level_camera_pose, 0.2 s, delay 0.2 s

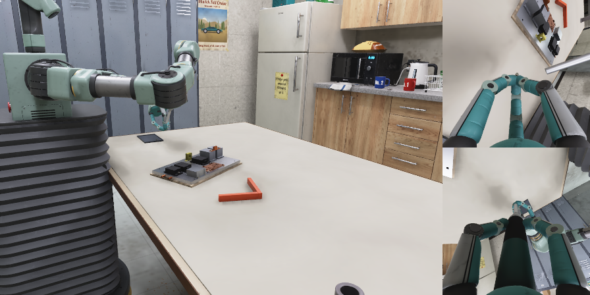R -193 178 1334, -31 77 56, -74 -56 37, 27, tips 0 -23 146, 19 10 146, -18 9 146. L -251 317 1451, 36 70 -62, 40 -72 -57, 0, tips 0 4 146, 4 -1 146, -6 -4 147. Base. Camera 421, 0 27 96, 100 -1 0
R452545583469577556426444537027t500500500i500500500m500500500 L437579613536570438540428443000t500500500i500500500m500500500 B500500500

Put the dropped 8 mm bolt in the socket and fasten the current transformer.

R451545585471580552425447539012t499531482i468478475m534474468 L438580610542553426479427435028t500479487i474514479m527516478
